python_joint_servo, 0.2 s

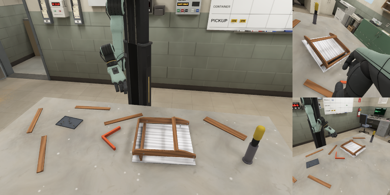R joints -37 5 127 20 -101 -11, 370 336 220, -15 3 -99, 49 87 -4, 27, tips 22 25 128, 22 88 130, 8 52 89, -14 49 80. Torso joints 694. Base. Camera 1011 1070 768, -64 -55 -53, -65 76 -1
arm.servo_j([-0.649, 0.088, 2.225, 0.347, -1.770, -0.196])
arm.gripper.move(0.027)
arm.move_thumb(0.022, 0.025, 0.128)
arm.move_index(0.022, 0.088, 0.130)
arm.move_middle(0.008, 0.052, 0.089)
arm.move_ring(-0.014, 0.049, 0.080)
torso.move(0.694)
base.move(0.000, 0.000, 0.000)

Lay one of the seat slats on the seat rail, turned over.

arm.servo_j([-0.649, 0.083, 2.219, 0.346, -1.758, -0.200])
arm.gripper.move(0.026)
arm.move_thumb(0.022, 0.024, 0.129)
arm.move_index(0.022, 0.088, 0.131)
torso.move(0.666)
